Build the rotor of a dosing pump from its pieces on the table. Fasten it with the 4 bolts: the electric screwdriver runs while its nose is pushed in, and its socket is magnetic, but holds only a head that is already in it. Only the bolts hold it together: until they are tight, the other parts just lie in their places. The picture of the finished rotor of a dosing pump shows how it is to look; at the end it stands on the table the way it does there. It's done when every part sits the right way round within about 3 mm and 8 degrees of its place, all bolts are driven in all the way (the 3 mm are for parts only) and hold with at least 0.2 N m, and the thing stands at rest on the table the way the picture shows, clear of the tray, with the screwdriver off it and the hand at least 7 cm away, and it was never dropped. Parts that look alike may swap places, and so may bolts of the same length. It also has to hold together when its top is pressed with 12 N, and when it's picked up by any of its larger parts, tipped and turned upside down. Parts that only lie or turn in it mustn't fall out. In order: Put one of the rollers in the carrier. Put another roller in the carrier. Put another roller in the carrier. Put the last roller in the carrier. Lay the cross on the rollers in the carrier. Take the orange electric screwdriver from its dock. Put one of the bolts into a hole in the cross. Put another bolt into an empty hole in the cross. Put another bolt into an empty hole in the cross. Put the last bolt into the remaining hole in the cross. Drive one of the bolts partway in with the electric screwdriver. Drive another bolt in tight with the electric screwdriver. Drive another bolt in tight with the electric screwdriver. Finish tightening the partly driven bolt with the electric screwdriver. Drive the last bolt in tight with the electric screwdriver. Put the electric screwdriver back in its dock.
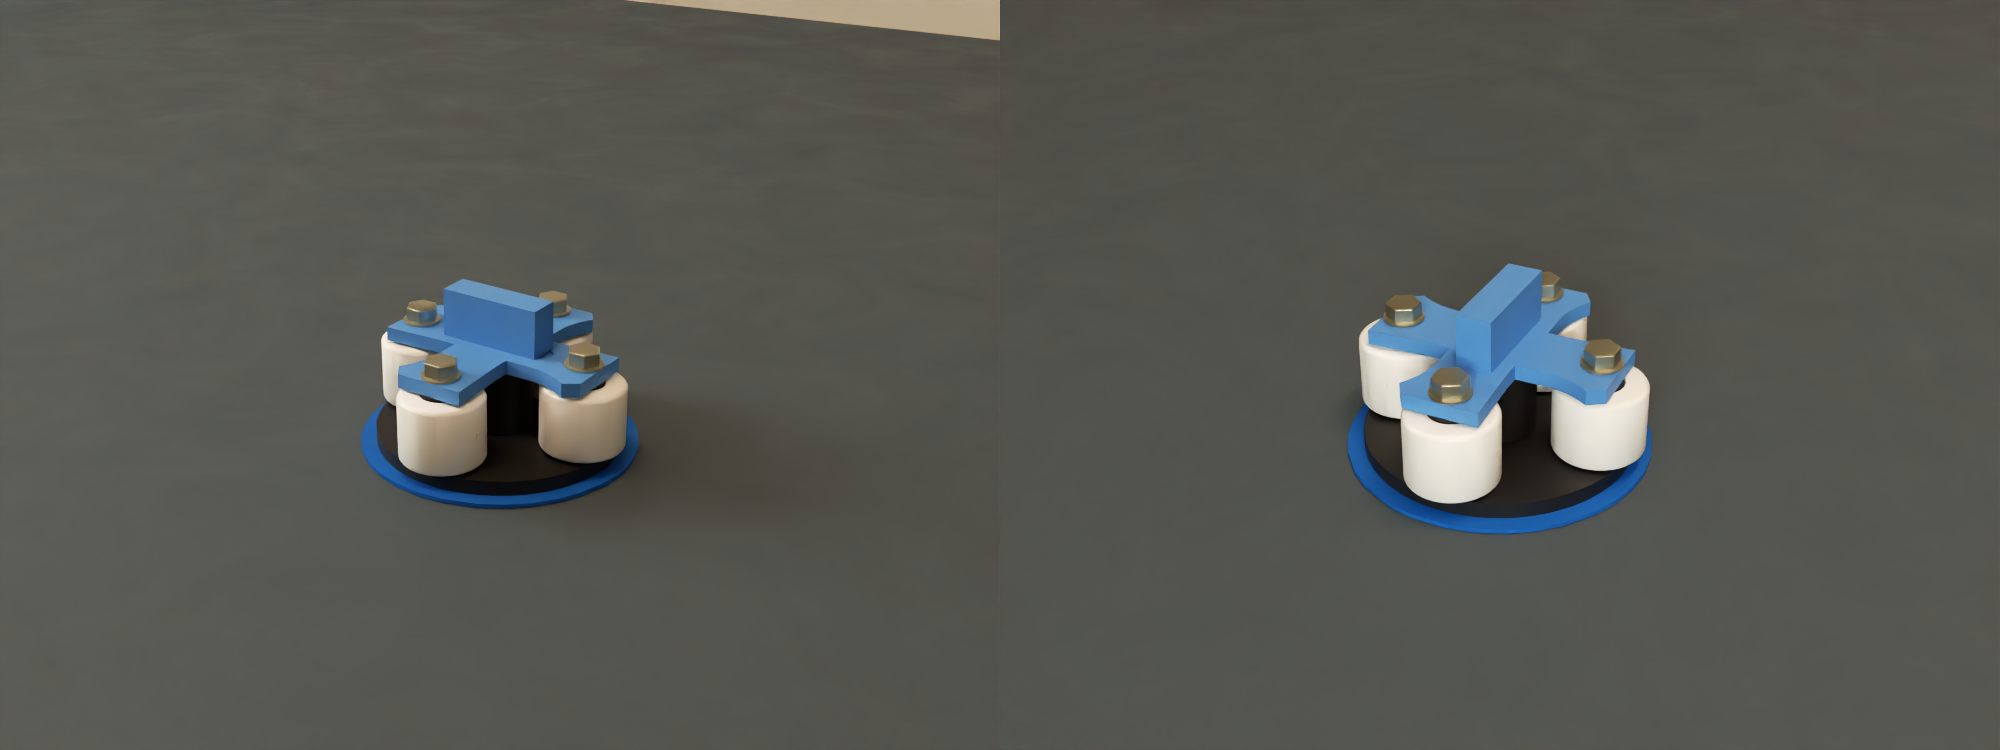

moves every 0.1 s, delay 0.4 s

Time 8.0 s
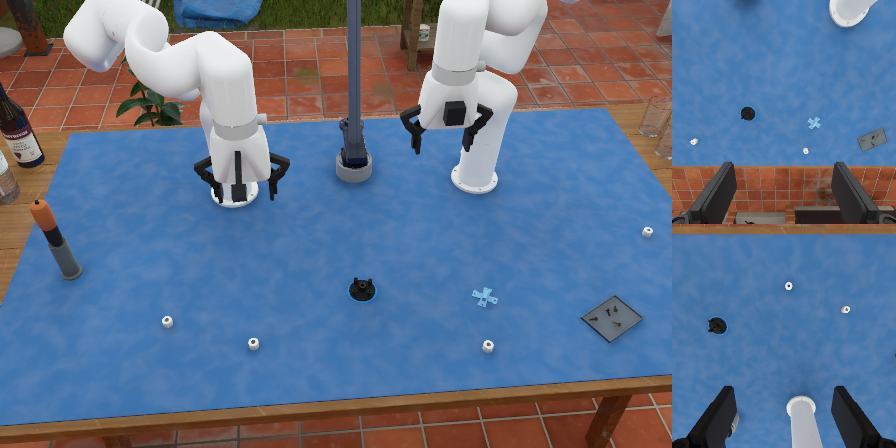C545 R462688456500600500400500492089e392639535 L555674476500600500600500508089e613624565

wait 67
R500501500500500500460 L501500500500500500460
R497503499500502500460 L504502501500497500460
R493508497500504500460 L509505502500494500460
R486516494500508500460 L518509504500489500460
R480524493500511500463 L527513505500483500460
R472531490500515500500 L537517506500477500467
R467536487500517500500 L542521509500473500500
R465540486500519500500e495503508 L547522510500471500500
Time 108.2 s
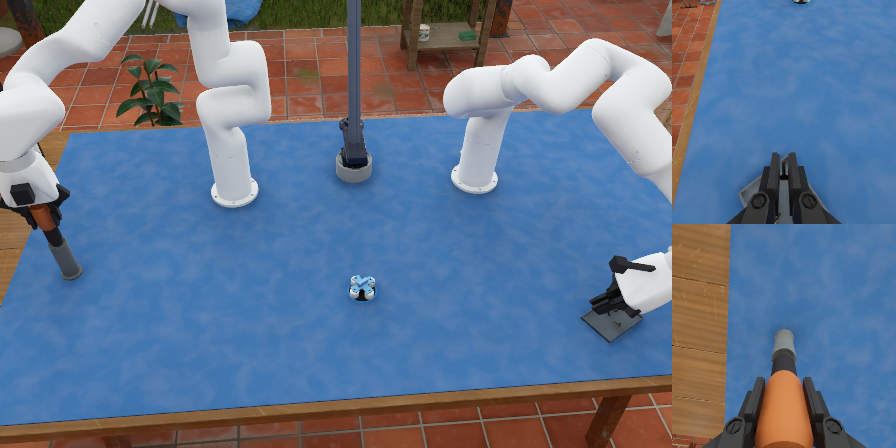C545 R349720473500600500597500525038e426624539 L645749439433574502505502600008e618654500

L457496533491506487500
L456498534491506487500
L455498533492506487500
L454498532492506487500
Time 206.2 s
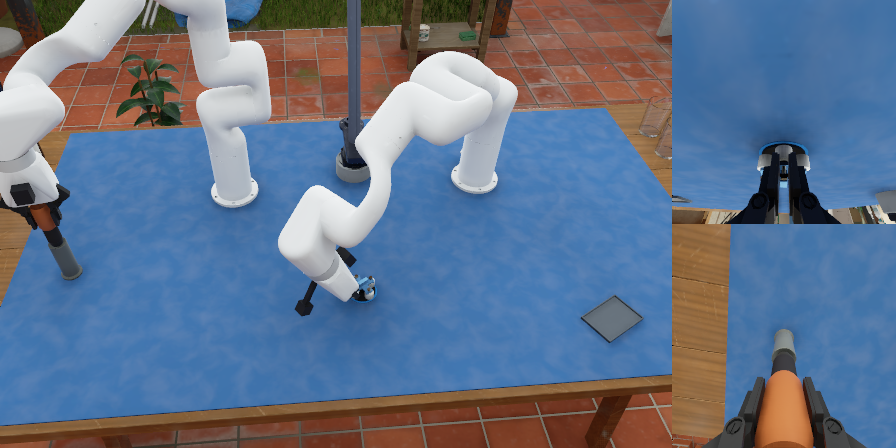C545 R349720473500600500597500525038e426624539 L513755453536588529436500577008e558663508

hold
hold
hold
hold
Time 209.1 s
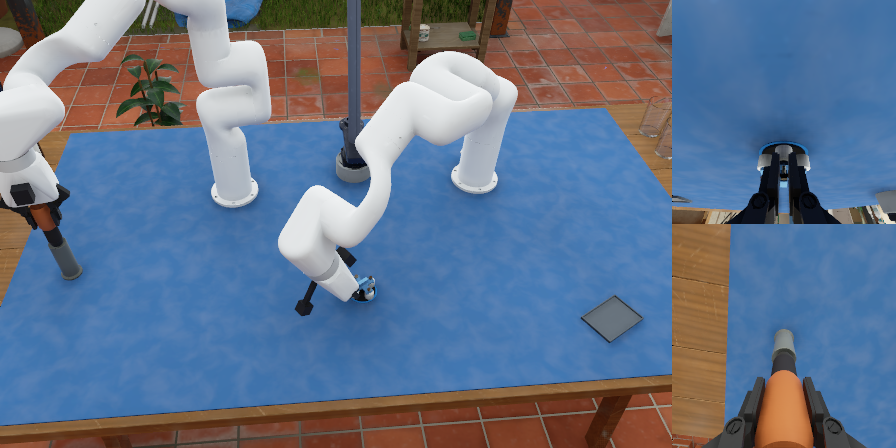C545 R349720473500600500597500525038e426624539 L513755453536588530436500577008e558663508

hold
hold
hold
hold
hold
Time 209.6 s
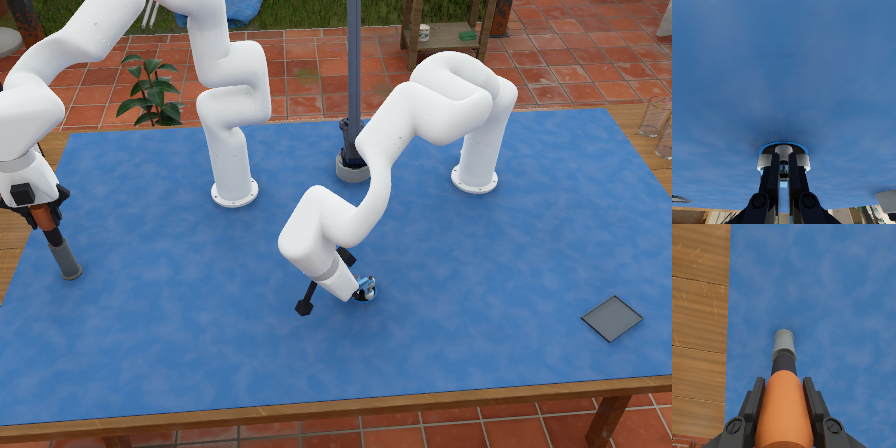C545 R349720473500600500597500525038e426624539 L513755453536588530436500577008e558663508

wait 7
L500500500500500500514
L500500500500500500505
hold
hold
hold
R500496500 L500497499
R500491501 L499492499
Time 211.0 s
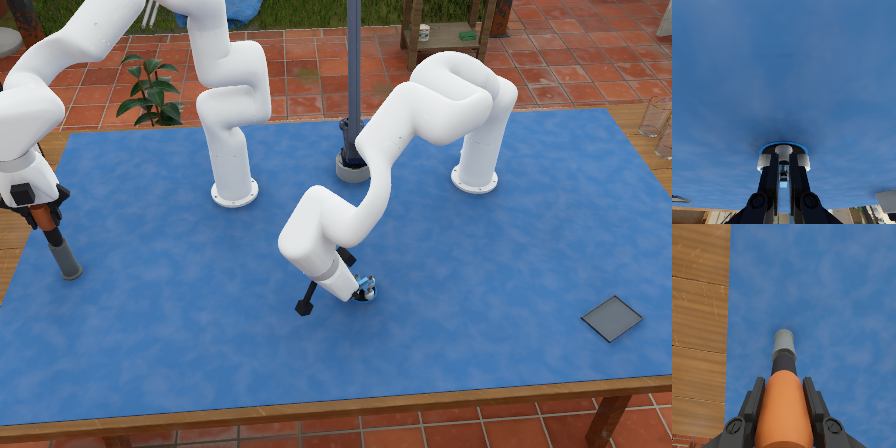C545 R349720473500600500597500525038e426624539 L512755453536588529436500577018e558663508

R500481500 L498481497500501502500
R500471498 L497472497501502505500
R500463497 L500472497501504513500
R500461499 L506482499503507522494
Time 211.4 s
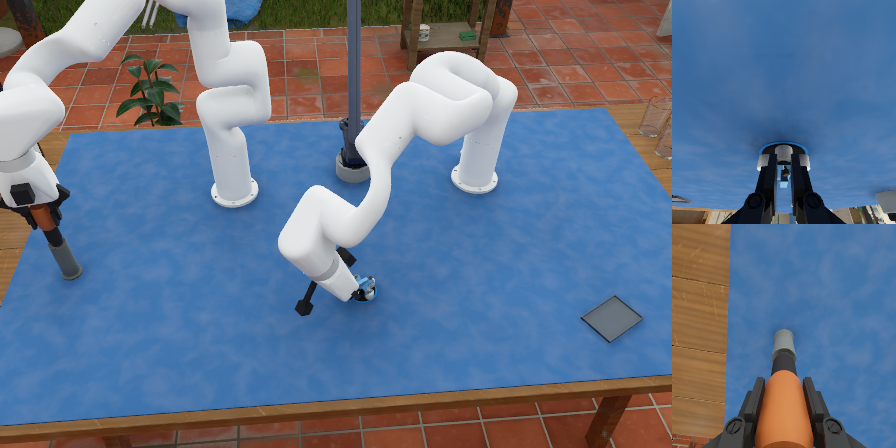C545 R349719473500600500597500525038e425624540 L512754453536588530436500577013e558663508

R499459500 L510491499502509528500
R500459499 L512496500501510531500
R512466498500504500500 L511499502500511532500
R530478498500510500500 L512500501499510531500
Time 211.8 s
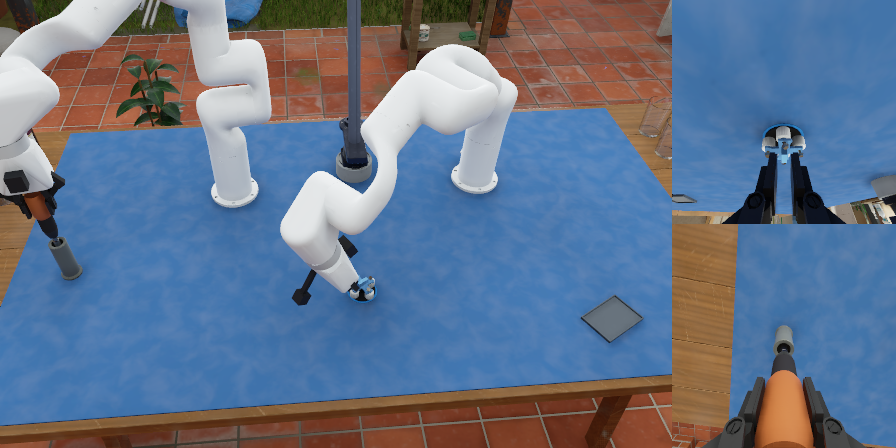C545 R349708473500600500597500525038e424624547 L512744452526592529441492580013e566653510

R544489499500516500500 L511499501497510531500
R550495498500518500500 L511499502496510532500
R552499497501518499500 L512499501495509531500
R552500497501519499500 L511499501494508531500e524494503
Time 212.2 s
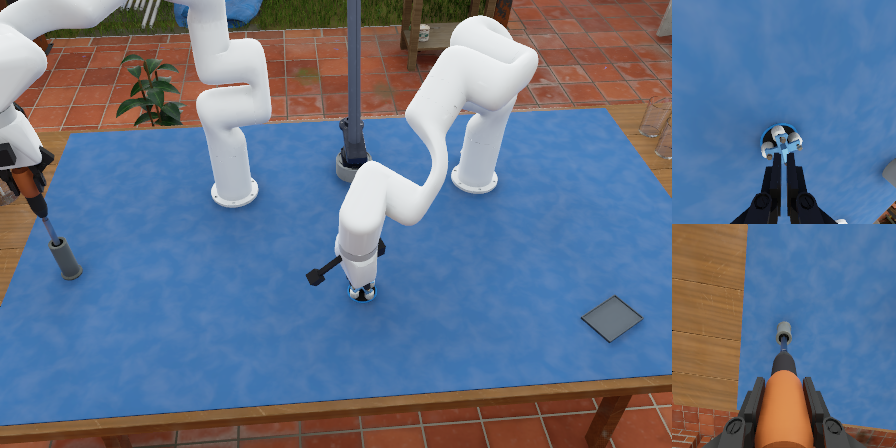C545 R352693473500600500598500521038e424624554 L517742452490595529462469587005e582640514

R554500498500520499500 L511498501493508532500
R553500498500519500500 L512499501492507531500
R553501498500519500500 L511499501491506530500
R555502498500519499500 L511498500490506531500
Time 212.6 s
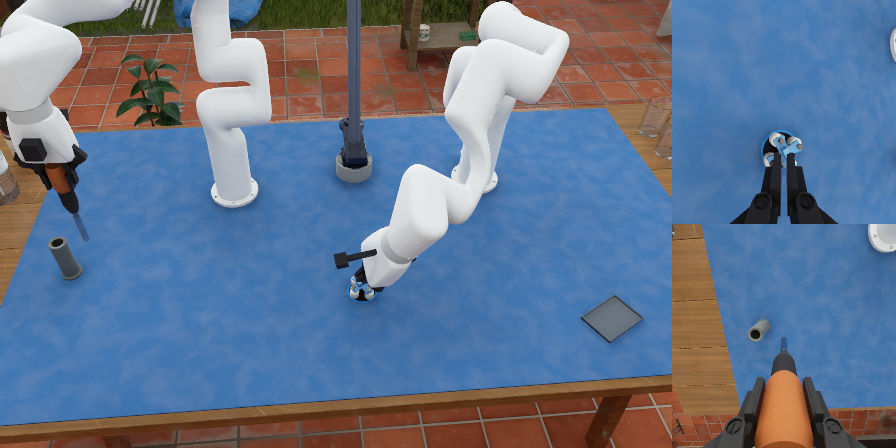C545 R373692472500600500600500496038e426627566 L521741453455585527490464593005e594636517

R554502499500519499500e504505514 L510500500489505531500
R553501499500519499500 L508505501489503530500
R554501498500519500500 L500512504491502524500
R553502498500519500500 L492519504495501515500
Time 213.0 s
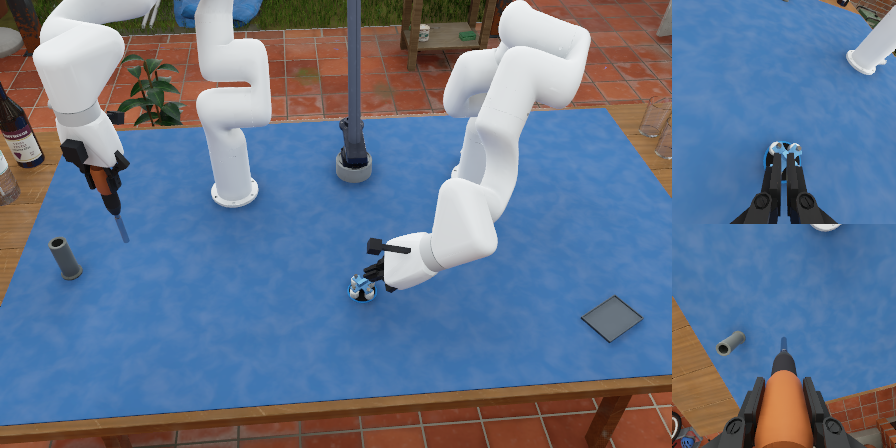C545 R395692471500600500595501468038e430629573 L525741453425562524512477597005e604637514

R554502498500519499500 L488520504497501508500
R552501497500519499500 L491516502499500503500
R551500497500519499500 L495508500
R554501498500519500500
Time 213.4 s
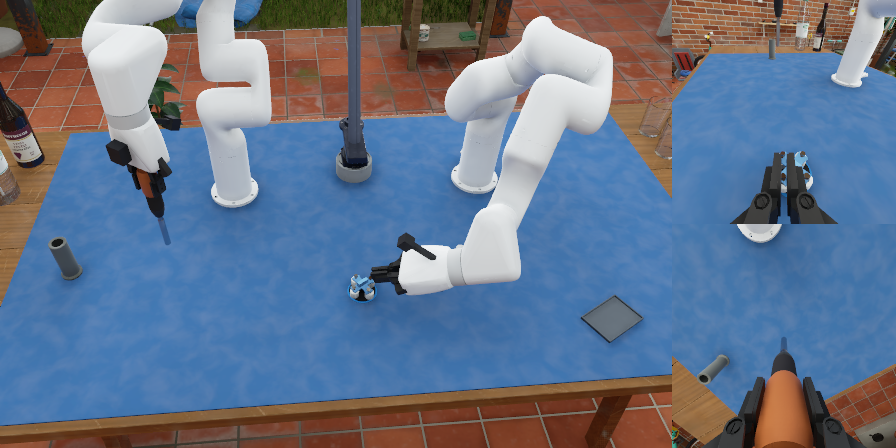C545 R417693471500600500583500444038e432630577 L527743453409535521522498598005e613646506

R554501498500519500500
R554501498500519499500
R555501498500519499500
R555502498500519499500
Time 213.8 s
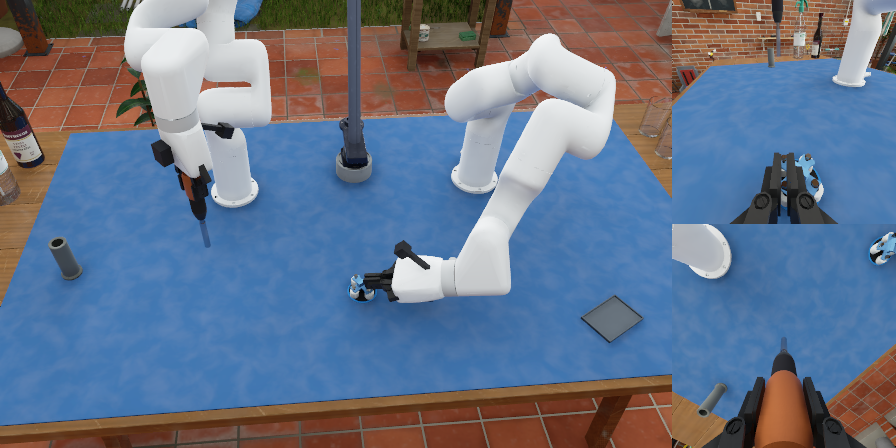C545 R439694470500600500564500423038e435630576 L524749454407531521522500598005e614650502

R556502498500519499500
R554500498500519499500
R554499499500519500500
R552500499500519500500
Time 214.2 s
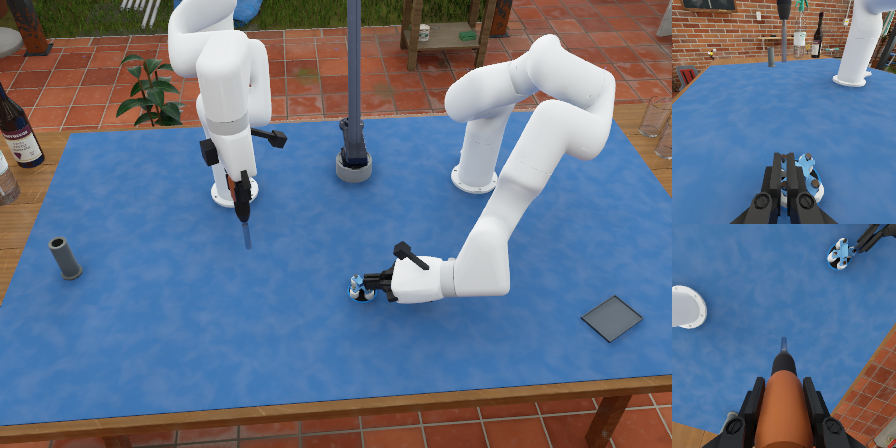C545 R462695469500600500540500408038e438628572 L524749454407531521522500598005e614650502

R552501498499519499500
R553503497500519499500
R550508497500517500500
R549516497500516500500
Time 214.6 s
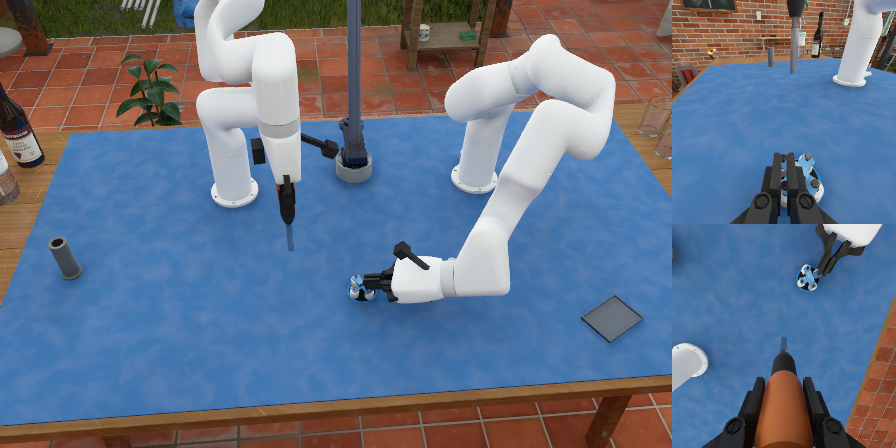C545 R485696469500600501514500401038e441626565 L524749454407531521522500598005e614650502

R539522498500512499500
R525524497499507499500
R513521497
R506516499500501500500
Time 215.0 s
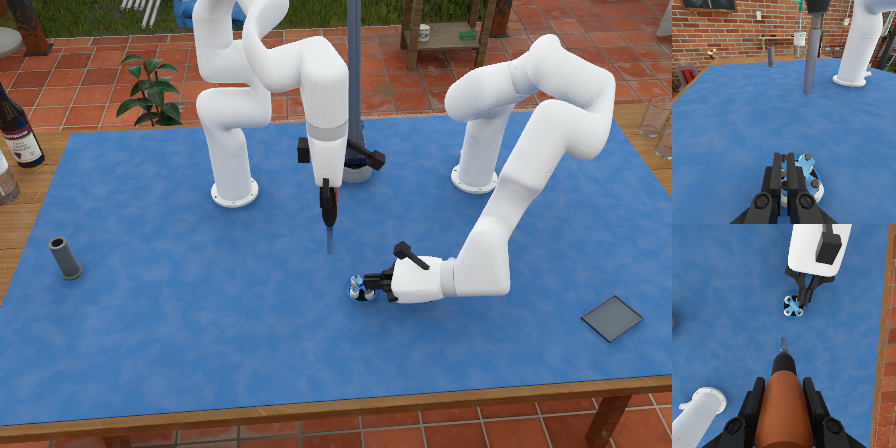C545 R507699468501600501487501401038e444624552 L524749454407531521522500598005e614650502

R501507499
hold
R500499500
hold
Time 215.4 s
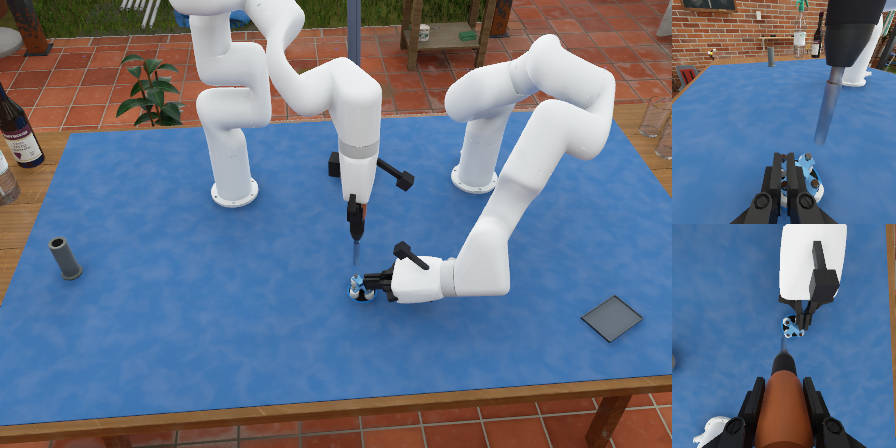C545 R516708467501600500478500402038e445623544 L524749454407531521522500598005e614650502

hold
hold
hold
hold
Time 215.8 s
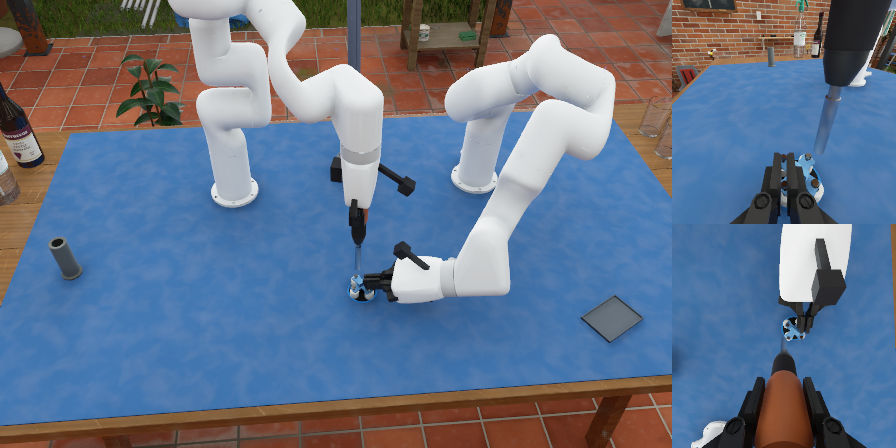C545 R517710467501600500478500402038e445623543 L524749454407531521522500598005e614650502

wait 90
R499500497 L498501503
R498501494 L495502505
R497502493 L494503506
R498504494 L497503502
R499504496 L500503501
R500505498 L501502500
R501503499
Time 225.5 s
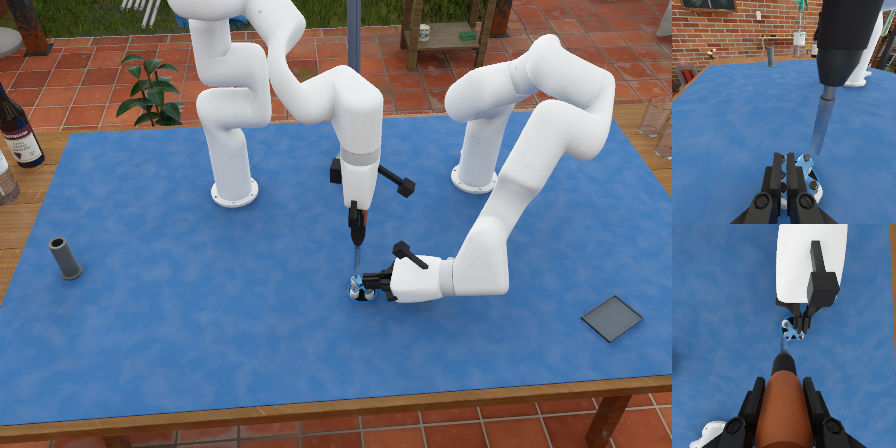C545 R516710465501600500478501402038e445623542 L522749455407531521522500598005e613650502

R500503501
R500502501
R500503500
R500505500
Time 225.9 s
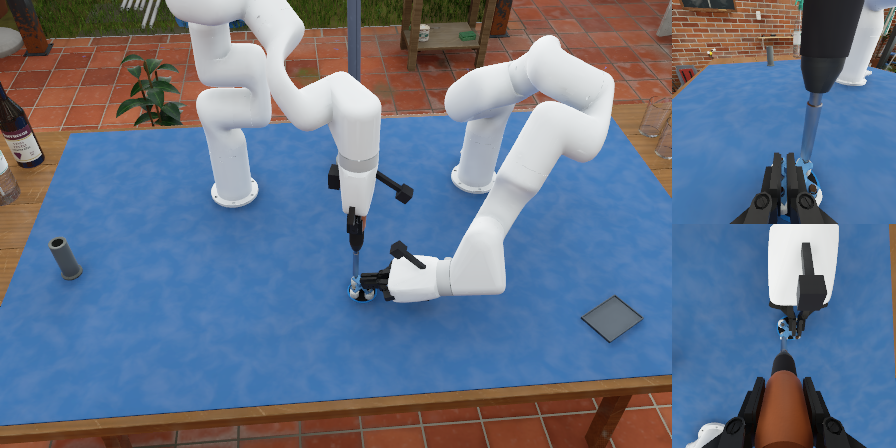C545 R516712464501600500478500402038e445623540 L522751456407531521522500598005e613650502

R499506501
R500506501
hold
hold
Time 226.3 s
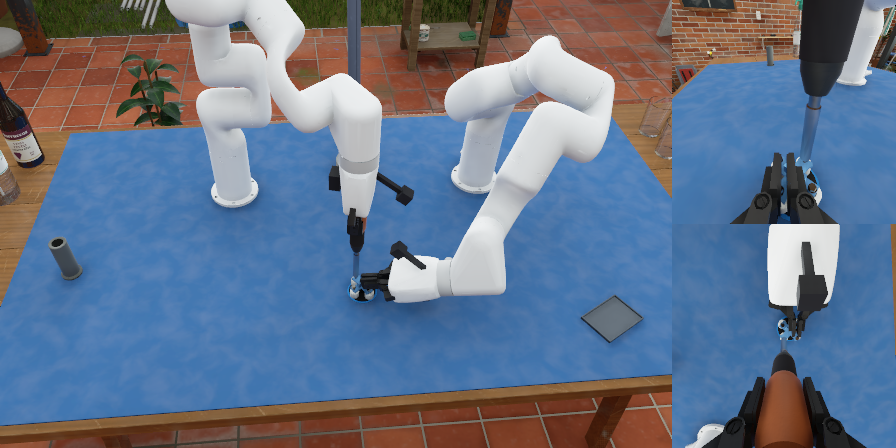C545 R516713464501600500478501402038e445624539 L522751456407531521522500598005e613650502

R501504501
R501503501
R499502502
R497503501
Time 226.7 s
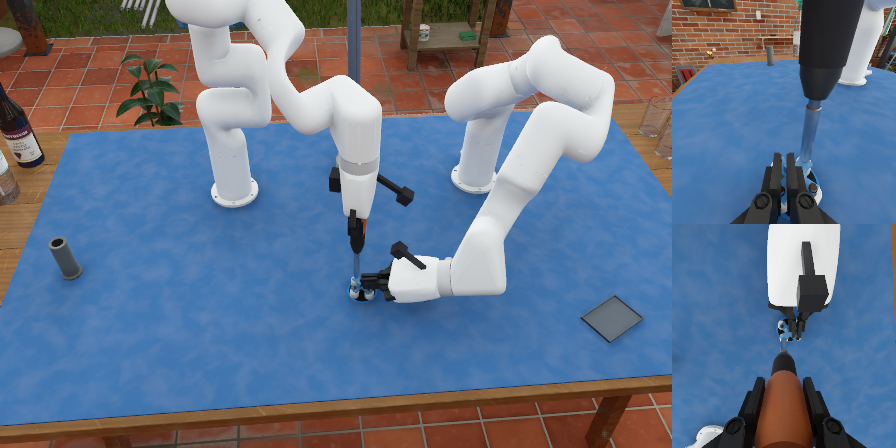C545 R516714464501600500478500402038e445623540 L523751456407531521522500598005e613650502

R498503499
hold
R499502501
R499501502
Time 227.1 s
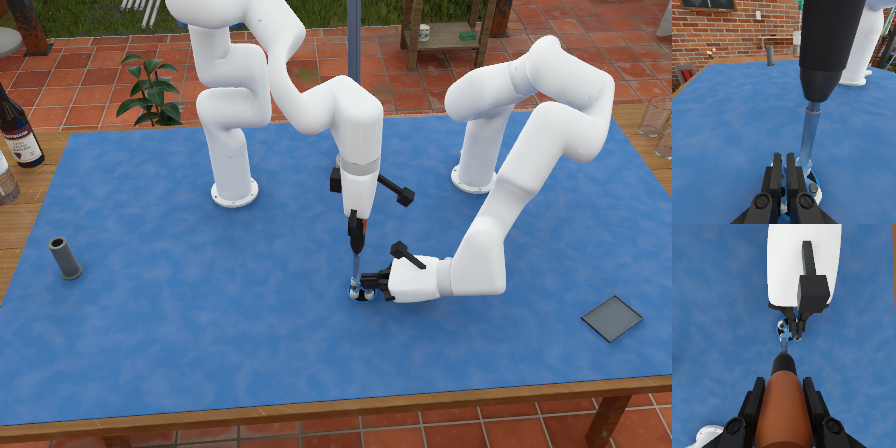C545 R516714464501600500478500402038e446623540 L522751456407531521522500598005e613650502

R500500502
R500499500500500500500
L499499500
R500499499 L499498500
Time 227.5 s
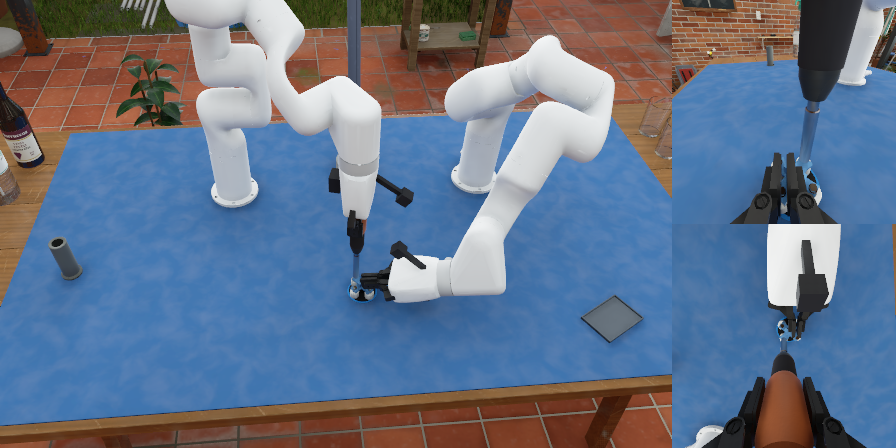C545 R516714464501600500478500402038e445623540 L522751456407531521522500598005e613650502

hold
hold
R500500500
hold
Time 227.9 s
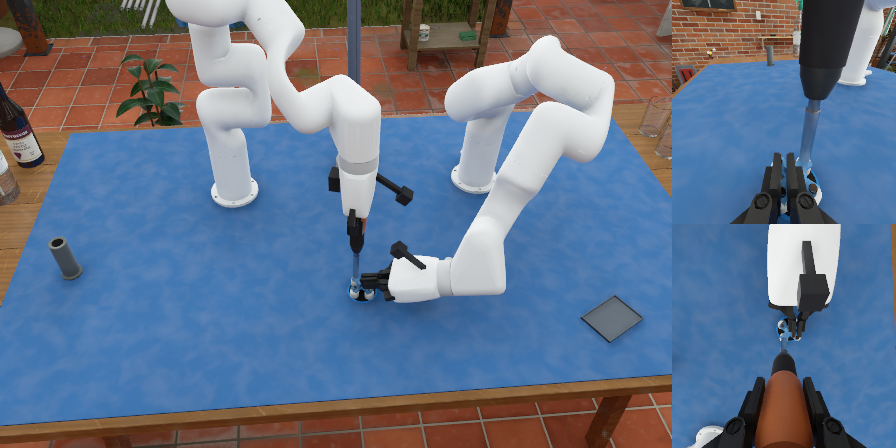C545 R516714464501600500478500402038e445623540 L522751456407531521522500598005e613650502

hold
hold
hold
hold
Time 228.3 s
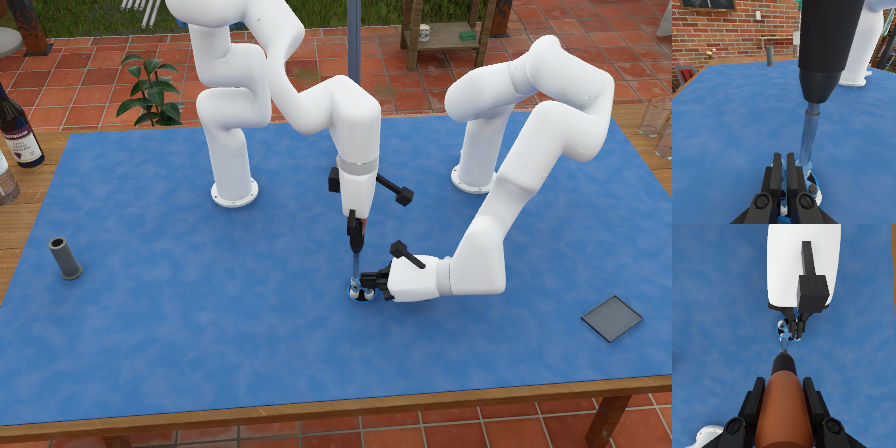C545 R516714464501600500478500402038e445623540 L522750456407531521522500598005e613650502

hold
hold
hold
hold
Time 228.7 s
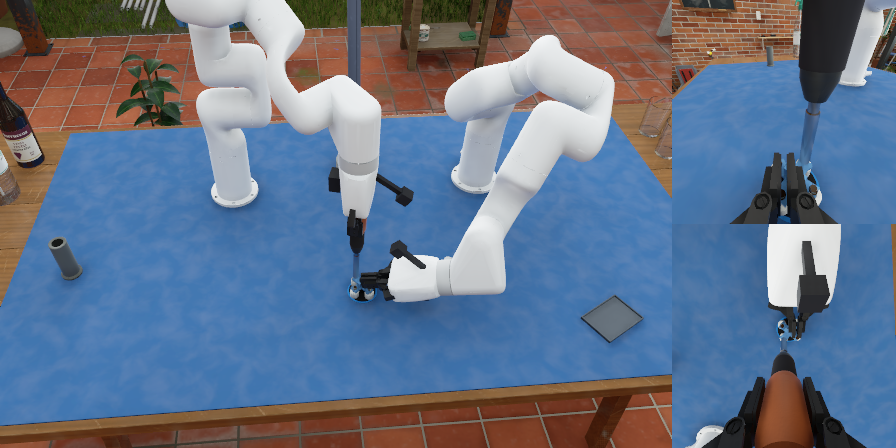C545 R516714464501600500478500402038e445623540 L522750456407531521522500598005e613650502

hold
hold
hold
hold
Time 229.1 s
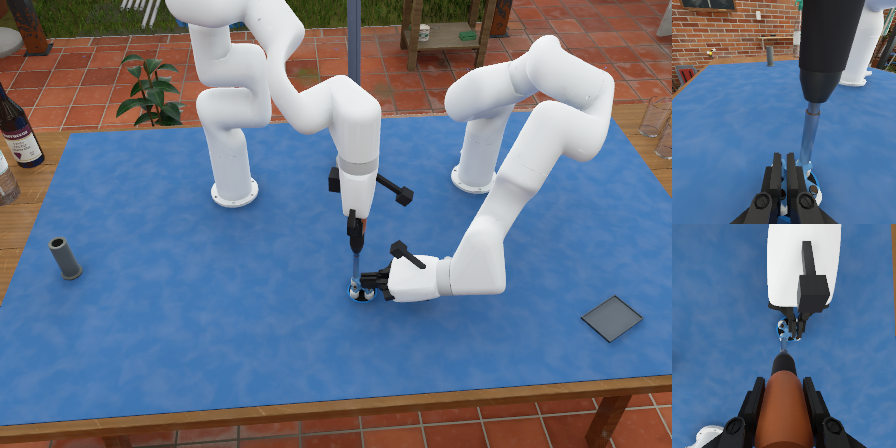C545 R516714464501600500478500402038e445623540 L522750456407531521522500598005e613650502

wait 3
R500501500
R500503499
R501505499
R500506499
R500506500
hold
hold
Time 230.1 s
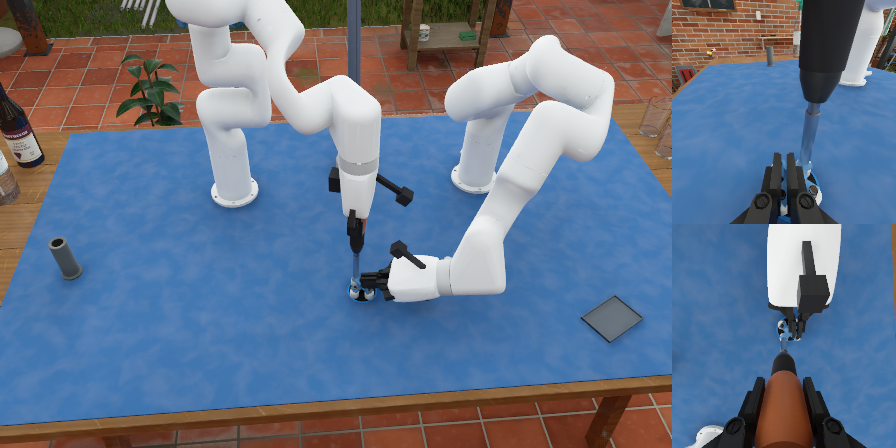C545 R516714464501600500478501402038e445624539 L522750456407531521522500598005e613650502

hold
hold
hold
R500503500
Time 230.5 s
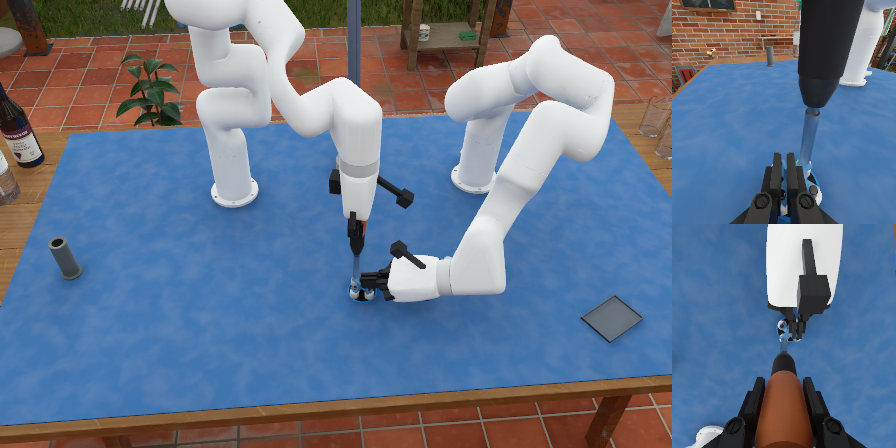C545 R516715464501600501478501402038e446624539 L522750456407531521522500598005e613650502

R500501500
R500500500
R500500500 L500501500
R500500500 L500502500
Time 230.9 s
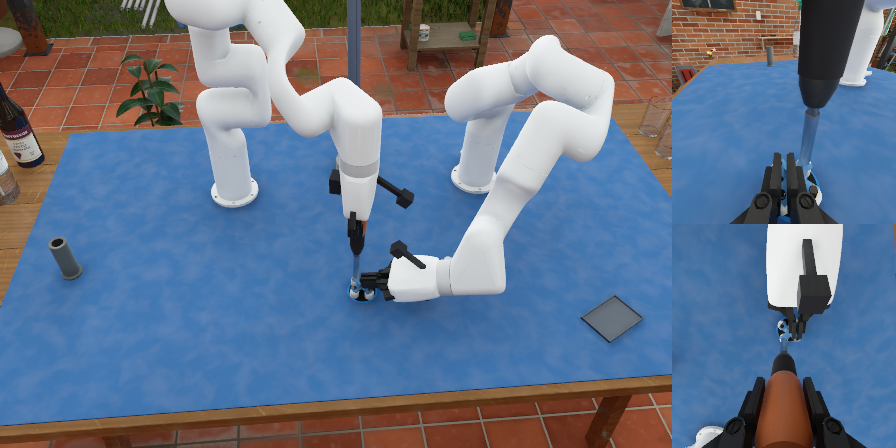C545 R516715464501600501478501402038e446624539 L522750456407531521522500598005e613650502

hold
hold
hold
hold
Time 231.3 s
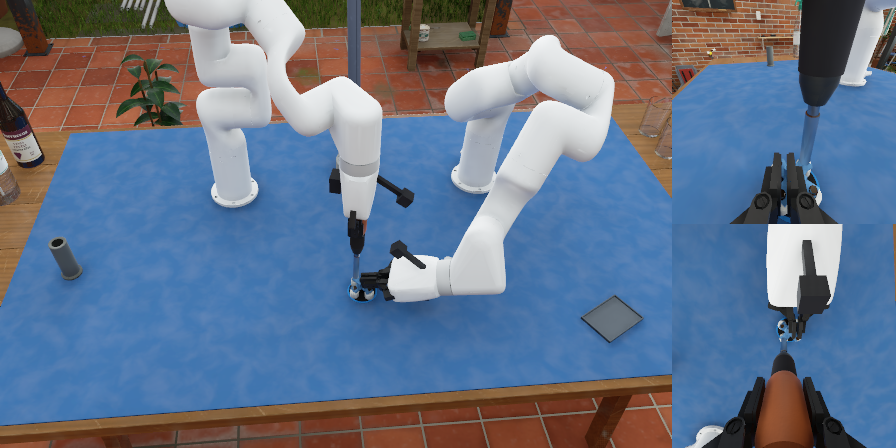C545 R516714464501600500478501402038e446624539 L522750456407531521522500598005e613650502

hold
hold
hold
R500500500
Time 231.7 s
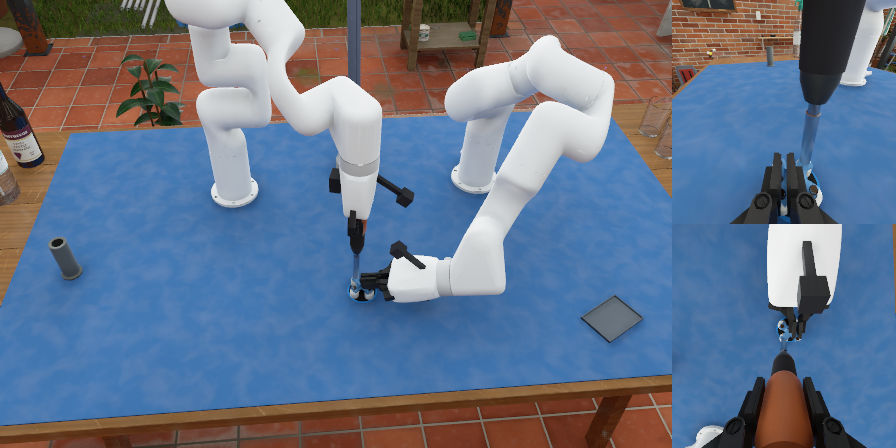C545 R516714464501600500478500402038e446624539 L522750456407531521522500598005e613650502

hold
L500502500
R500499500
hold
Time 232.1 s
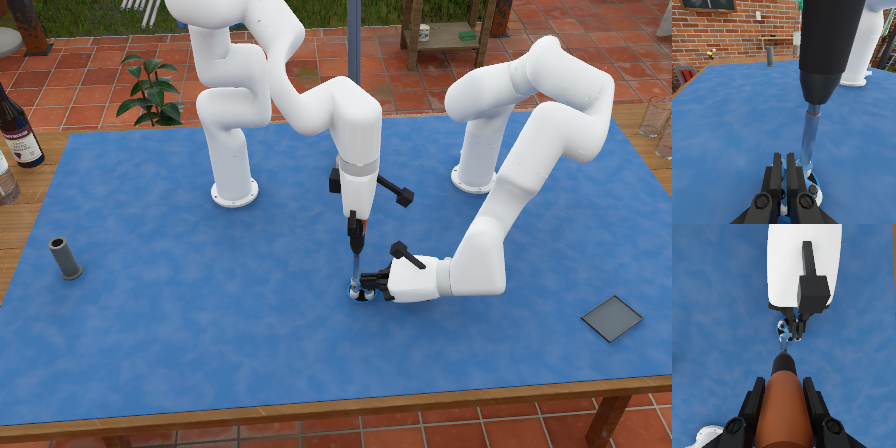C545 R516714464501600500478501402038e446624539 L522750456407531521522500598005e613650502

R500496500
R500492499
R498488498
R496486496
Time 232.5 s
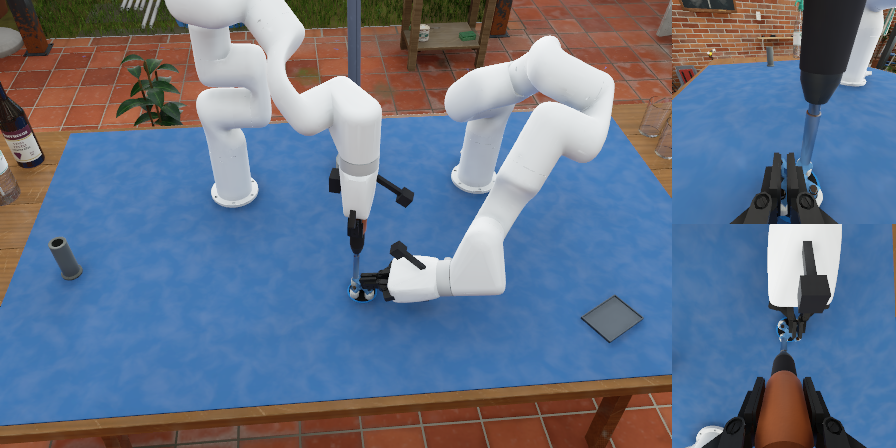C545 R516714464501600500478500402038e445623540 L522750456407531521522500598005e613650502

R493490490 L501499501
R492494481 L501495502
R496498477 L504494506
R505499476 L506496512
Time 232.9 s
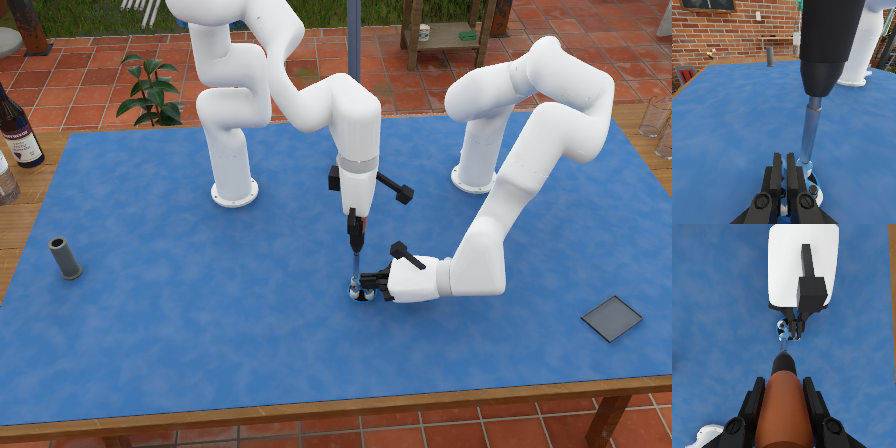C545 R515711464501600500478500402038e445623541 L522750456407531521522500598005e613650502

R516498483 L509501514
R522498490 L507500513
R523498497 L504499508
R517499499
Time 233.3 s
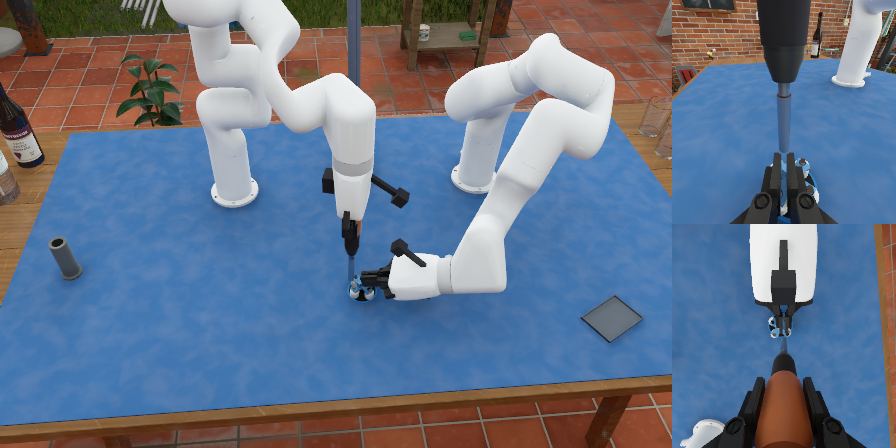C545 R513709456501600500478501402038e445624534 L523749458407531521522500598005e614648504

R509500499
R505499500 L500500500
hold
hold
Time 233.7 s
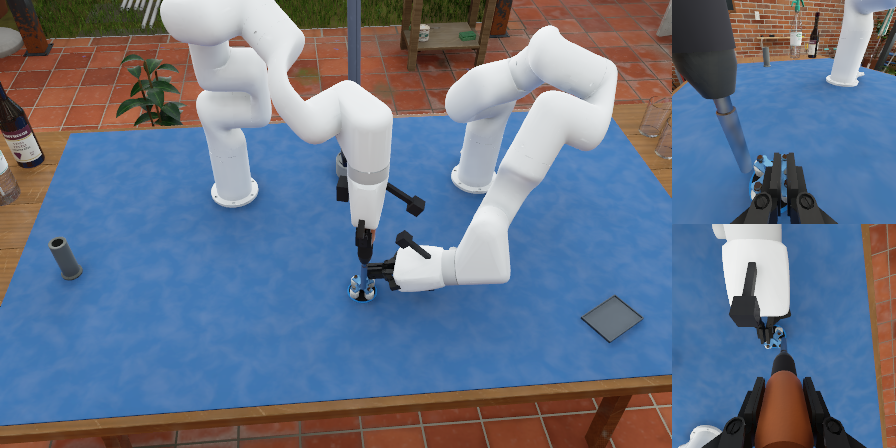C545 R521709452501600500478500402038e446626525 L526749462407531521522500598005e615646506

hold
hold
hold
hold
